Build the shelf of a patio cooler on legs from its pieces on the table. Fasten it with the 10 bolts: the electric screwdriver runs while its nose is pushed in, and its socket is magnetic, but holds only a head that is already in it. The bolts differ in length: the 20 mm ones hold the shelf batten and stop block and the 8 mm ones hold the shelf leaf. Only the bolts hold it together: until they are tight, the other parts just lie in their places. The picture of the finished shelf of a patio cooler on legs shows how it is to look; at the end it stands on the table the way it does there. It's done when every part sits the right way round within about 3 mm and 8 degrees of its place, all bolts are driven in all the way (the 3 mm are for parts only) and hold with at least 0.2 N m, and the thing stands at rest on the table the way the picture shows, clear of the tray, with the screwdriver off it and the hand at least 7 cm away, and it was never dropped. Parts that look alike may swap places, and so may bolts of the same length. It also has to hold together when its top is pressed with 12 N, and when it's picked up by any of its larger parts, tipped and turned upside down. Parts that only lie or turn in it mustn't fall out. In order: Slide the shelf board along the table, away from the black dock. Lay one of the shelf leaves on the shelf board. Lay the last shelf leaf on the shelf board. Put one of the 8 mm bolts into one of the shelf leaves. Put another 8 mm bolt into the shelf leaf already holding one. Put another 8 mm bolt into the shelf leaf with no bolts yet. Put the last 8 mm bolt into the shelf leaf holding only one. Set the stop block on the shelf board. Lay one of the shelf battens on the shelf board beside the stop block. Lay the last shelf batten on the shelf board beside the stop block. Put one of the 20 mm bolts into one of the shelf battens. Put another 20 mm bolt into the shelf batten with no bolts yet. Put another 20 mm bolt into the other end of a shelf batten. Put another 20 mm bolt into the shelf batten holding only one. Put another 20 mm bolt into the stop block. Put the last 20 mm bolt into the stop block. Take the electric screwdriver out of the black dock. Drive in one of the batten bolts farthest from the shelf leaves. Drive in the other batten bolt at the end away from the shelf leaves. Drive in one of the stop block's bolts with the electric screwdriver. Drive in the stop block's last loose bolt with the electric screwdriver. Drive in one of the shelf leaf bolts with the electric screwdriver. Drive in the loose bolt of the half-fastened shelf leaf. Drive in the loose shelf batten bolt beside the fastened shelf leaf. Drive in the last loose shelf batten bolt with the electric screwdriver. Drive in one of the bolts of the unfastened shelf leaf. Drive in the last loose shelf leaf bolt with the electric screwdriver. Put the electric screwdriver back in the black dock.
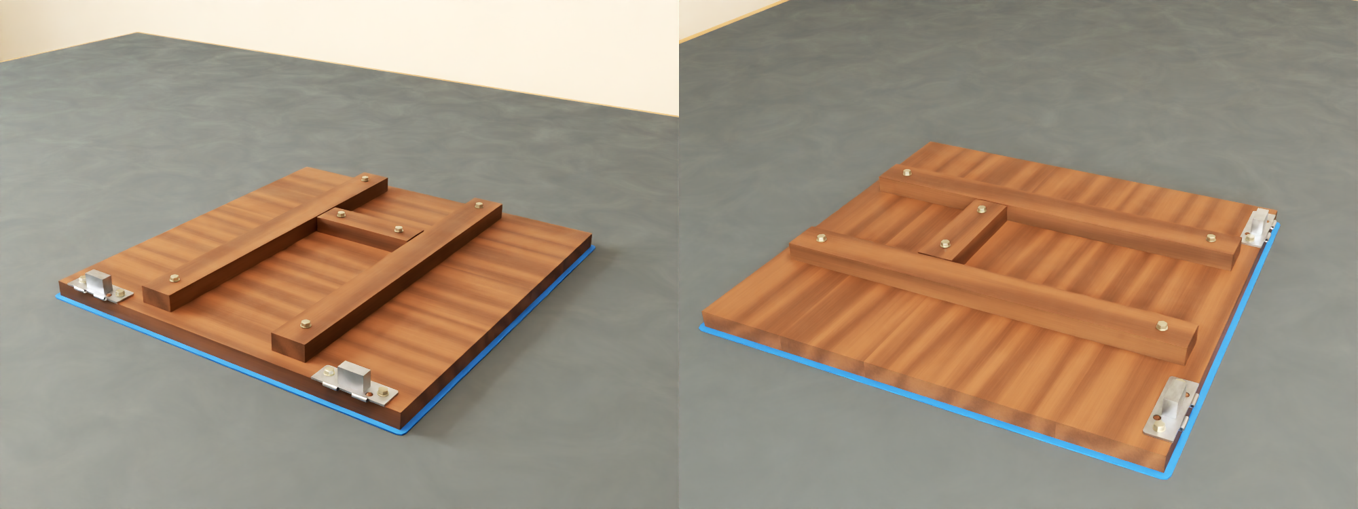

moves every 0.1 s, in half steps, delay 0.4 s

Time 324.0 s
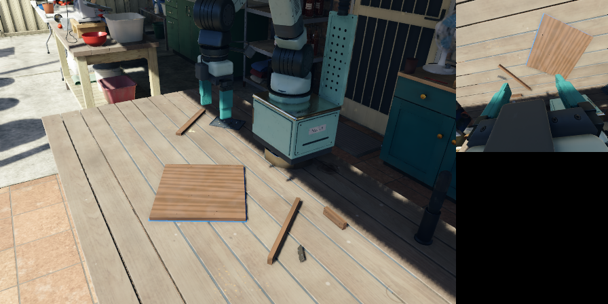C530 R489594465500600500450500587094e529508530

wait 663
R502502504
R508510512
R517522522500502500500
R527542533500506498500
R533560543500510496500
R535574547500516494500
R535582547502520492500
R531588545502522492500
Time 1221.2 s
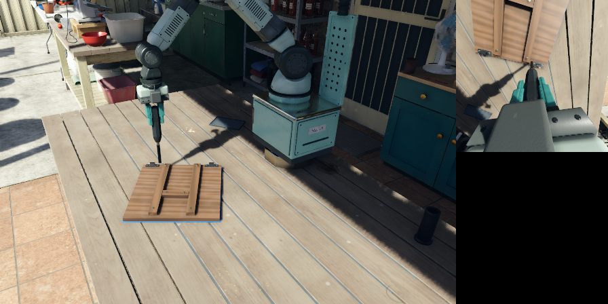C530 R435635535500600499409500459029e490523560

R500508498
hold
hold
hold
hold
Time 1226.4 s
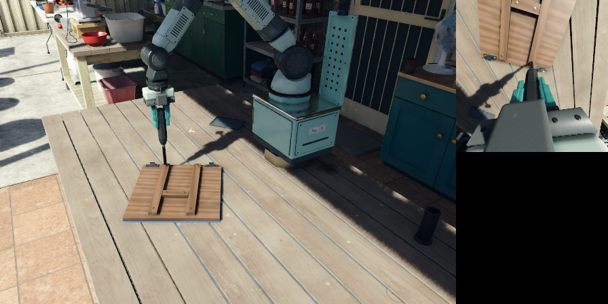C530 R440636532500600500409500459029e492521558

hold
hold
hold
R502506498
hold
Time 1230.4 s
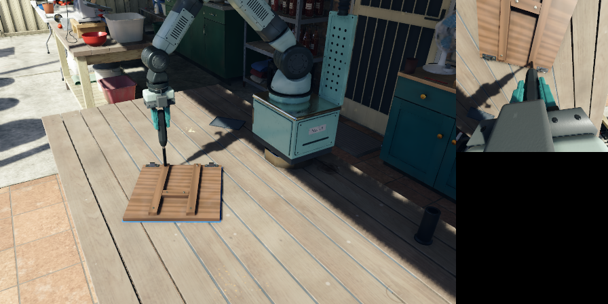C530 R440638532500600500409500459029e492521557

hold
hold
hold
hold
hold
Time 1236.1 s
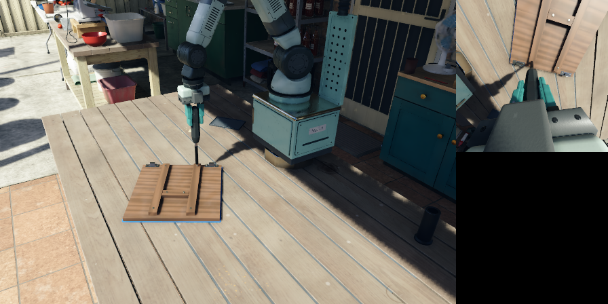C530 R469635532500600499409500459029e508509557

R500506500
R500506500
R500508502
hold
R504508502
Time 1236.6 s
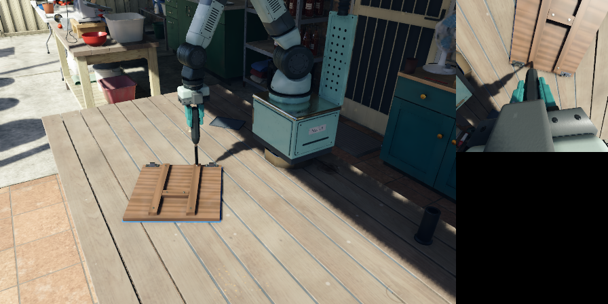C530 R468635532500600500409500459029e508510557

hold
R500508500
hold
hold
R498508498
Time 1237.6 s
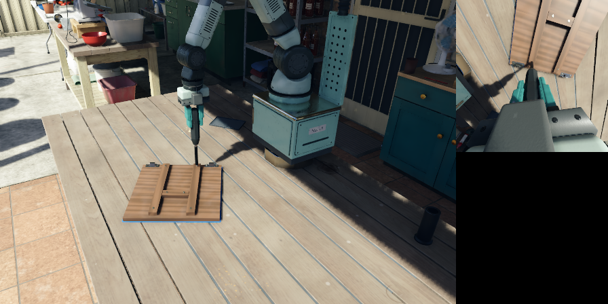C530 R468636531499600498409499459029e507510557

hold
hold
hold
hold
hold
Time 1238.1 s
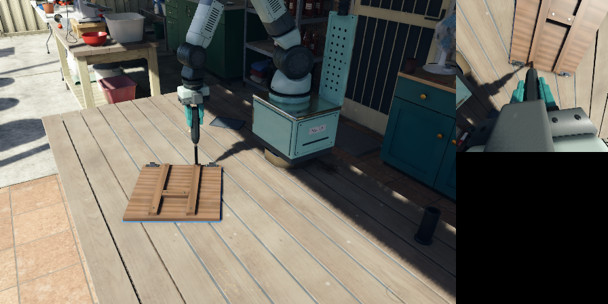C530 R468635532500600500409500459029e508510556

hold
R502500500500500500500
hold
R500498502
R498498500
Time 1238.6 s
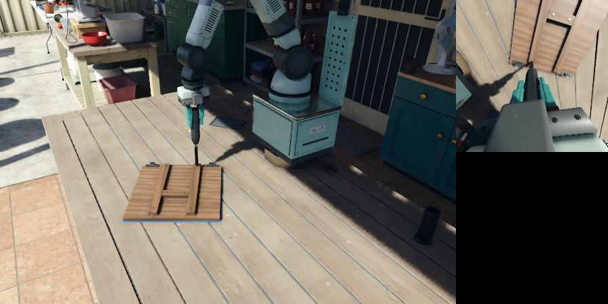C530 R468636532500600500409500459029e508510557

hold
R500500498
R500500498
R502500498498502500500
hold
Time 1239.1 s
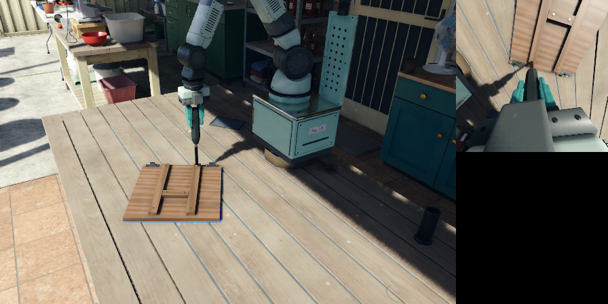C530 R468636532500600499409500459029e508510557

R504498500
hold
hold
R500500500
R498500500
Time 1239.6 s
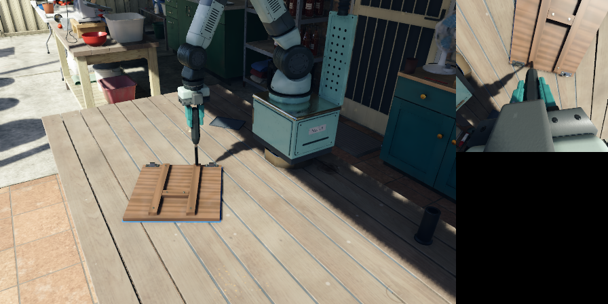C530 R469636532500600500409500460029e508510556

hold
hold
R500500498
hold
hold
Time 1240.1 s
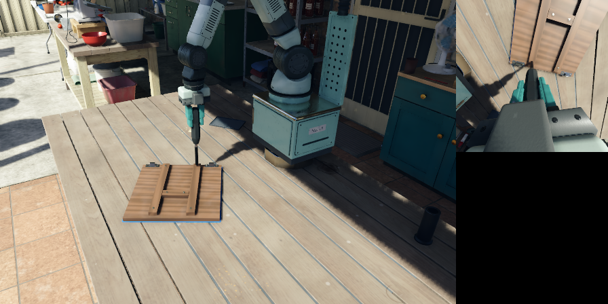C530 R469636532500600499409499460029e508510557

R500498500
hold
hold
hold
hold
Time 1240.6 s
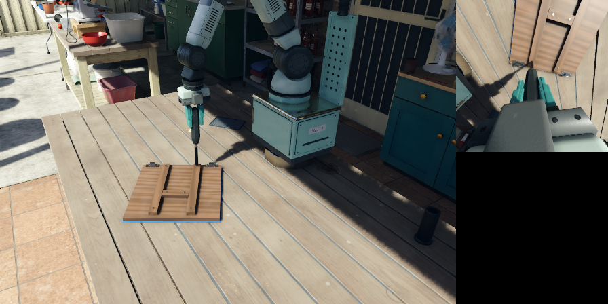C530 R469636532500600500409500460029e508510557

hold
hold
hold
Re492502514
hold
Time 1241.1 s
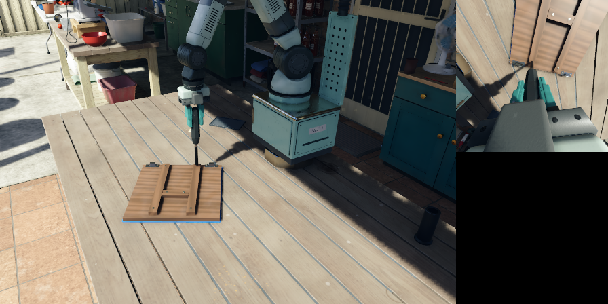C530 R469636532500600499409500460029e508510557

hold
R502500498
R502502498
R500504498
R500504500
R500506500
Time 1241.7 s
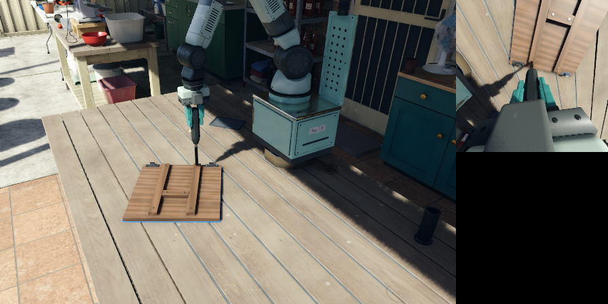C530 R468636532500600499409500460029e507510558

hold
R502506498
hold
hold
R500506500
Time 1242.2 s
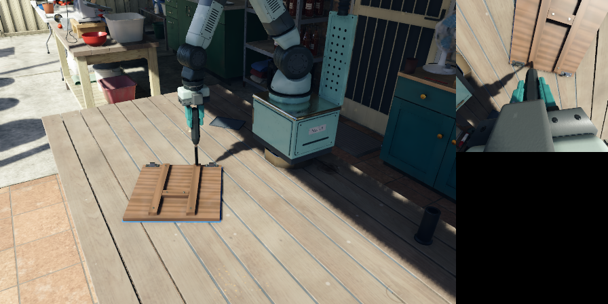C530 R468636532500600500409500460029e507510558

hold
hold
hold
hold
hold
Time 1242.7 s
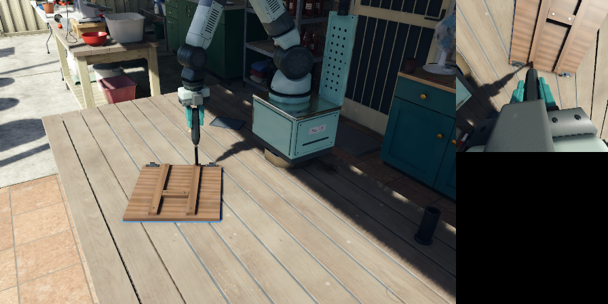C530 R468636532500600500409500460029e507510558

R502506498
hold
R502508500
R500508500
R500508500
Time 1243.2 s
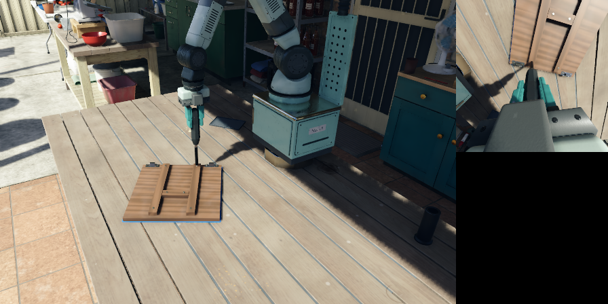C530 R468636532500600500409500460029e507510558

hold
hold
hold
hold
hold
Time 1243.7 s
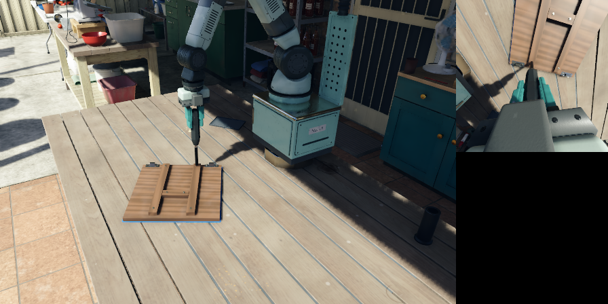C530 R468637532500600500409500460029e506511558

hold
hold
R502508498
hold
hold
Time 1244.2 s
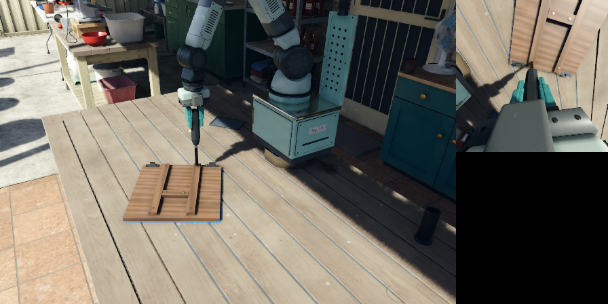C530 R468637532500600500409500460029e506511558

hold
hold
hold
hold
R500508500
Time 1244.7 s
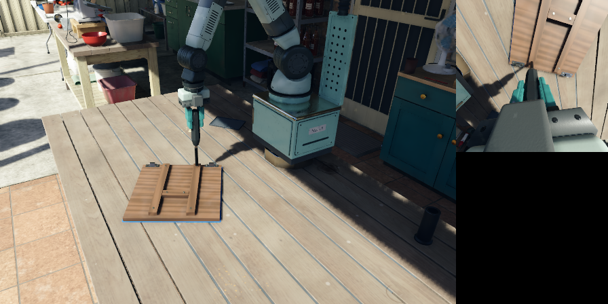C530 R469637532500600500409500460029e506511557

hold
hold
R502506498
hold
hold
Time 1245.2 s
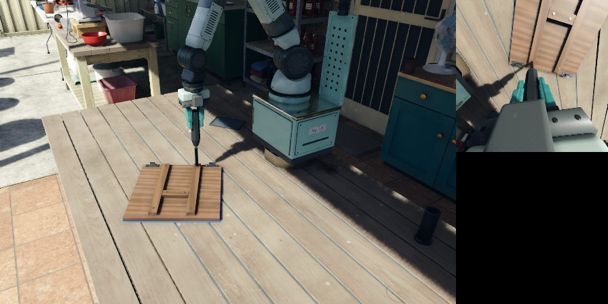C530 R468638532500600500409500460029e506511558

hold
hold
hold
hold
hold
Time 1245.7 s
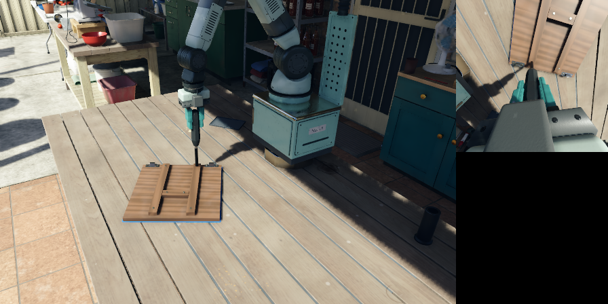C530 R469638532500600500409500459029e506511557

R500508500
hold
hold
hold
hold
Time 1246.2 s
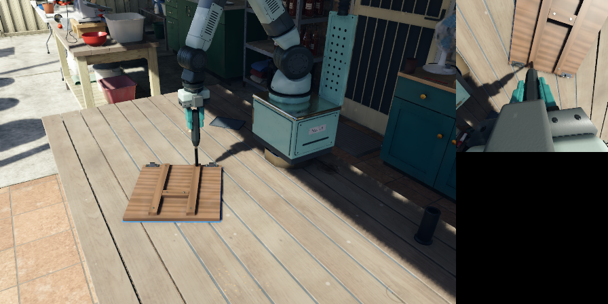C530 R469638532500600500409500459030e506511557

hold
hold
R502508500
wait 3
R500508500
hold
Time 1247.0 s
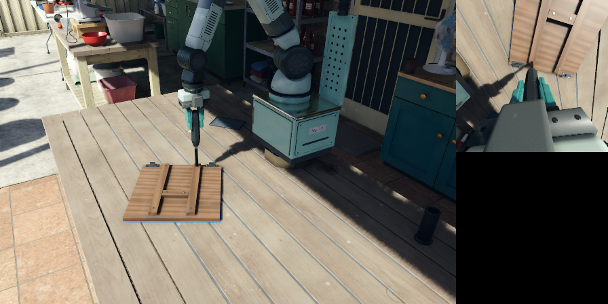C530 R469638532500600500409500459030e505511557

hold
hold
hold
hold
hold
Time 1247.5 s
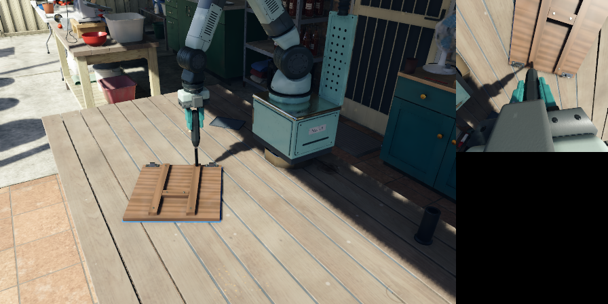C530 R468638532500600500409500460030e505511557

hold
hold
hold
hold
hold
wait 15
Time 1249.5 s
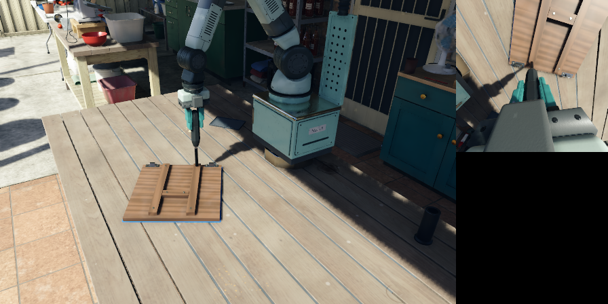C530 R468638532500600500409500460030e505511557

hold
hold
hold
hold
hold
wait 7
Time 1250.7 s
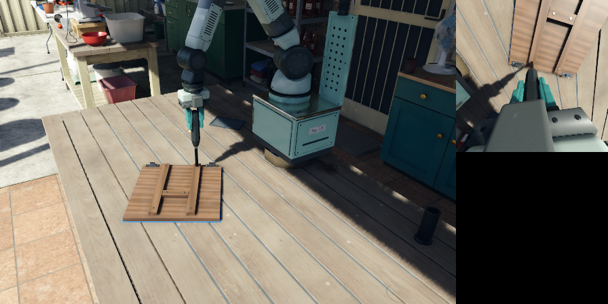C530 R468638532500600500409500460030e505511557

hold
hold
hold
hold
hold
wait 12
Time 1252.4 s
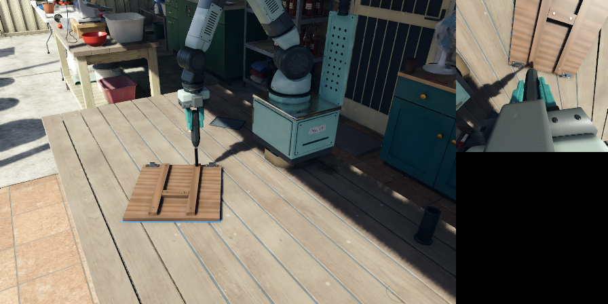C530 R468638532500600500409500460030e505511557

R502500500
R502488502
R510482506
R526486513
R537494521
R539502525
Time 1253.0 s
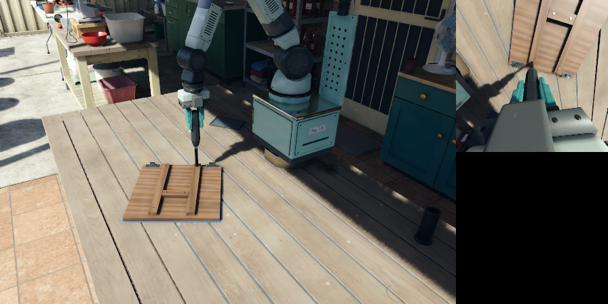C530 R468637532500600499409500460030e506511558

R528504519
R514508512
R504510504
R500508500
R500504500
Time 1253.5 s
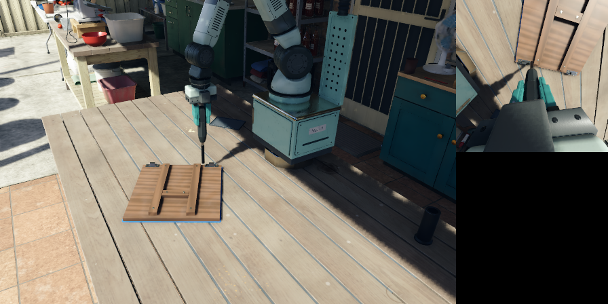C530 R475636535500600499409499460030e511508560

hold
hold
hold
hold
hold
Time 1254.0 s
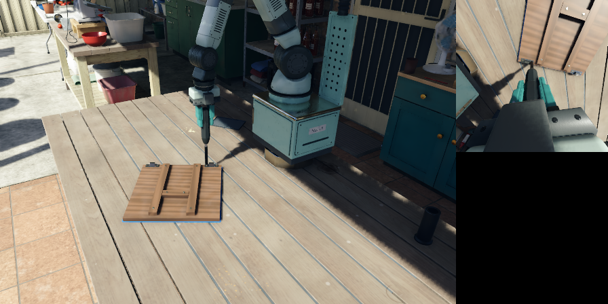C530 R477638537500600499409500460030e510508560

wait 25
R500500500
R500502500
R500504500
hold
R500504500
R500506500
R502508500
R502508500
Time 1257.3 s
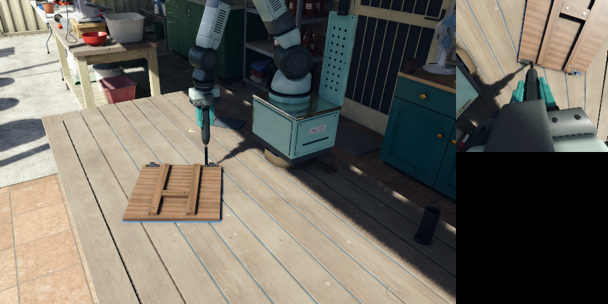C530 R477639537500600499409500460030e510508560

hold
R500508500
hold
R500506498
hold
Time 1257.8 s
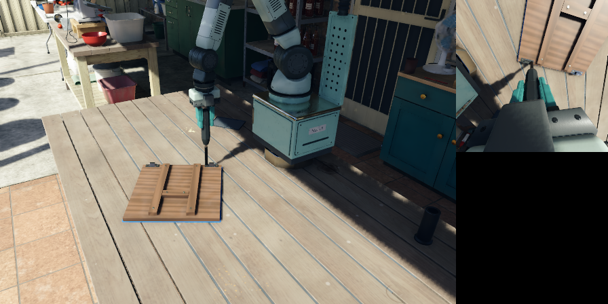C530 R477639537500600500409500459030e509509559

hold
hold
hold
hold
hold
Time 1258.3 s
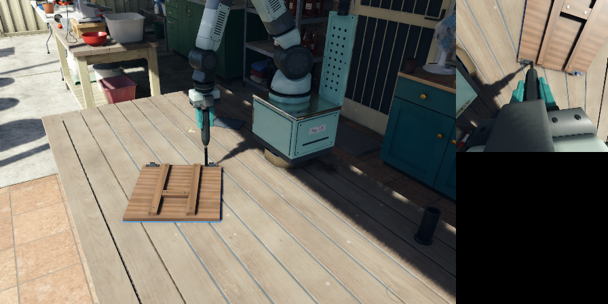C530 R477640537500600500409500459030e509509559

hold
R500506500
hold
R500508500
hold
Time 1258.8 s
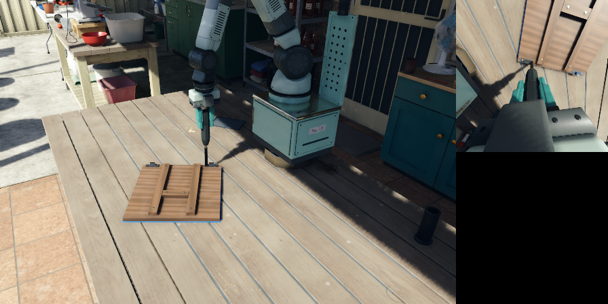C530 R477640537500600500409500459030e509509559

hold
R502506500
hold
hold
R500506500
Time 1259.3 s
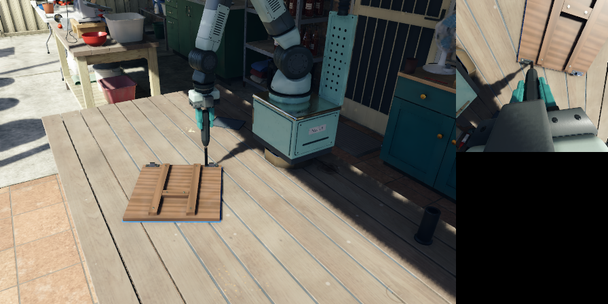C530 R477640537500600499409500459030e508509559

hold
R502506500
R502506500
hold
hold
